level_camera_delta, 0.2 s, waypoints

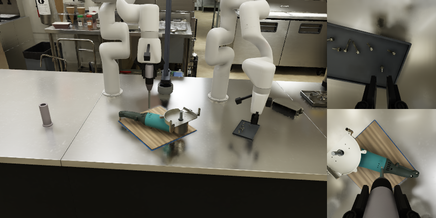R -53 394 1046, 0 98 -18, -100 1 6, 38. L 468 624 1057, 0 100 0, 32 0 95, 15. Camera 674, 1 48 88, 100 -3 0

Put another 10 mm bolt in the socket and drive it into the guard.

R500499500500500500462 L500502500500500500496
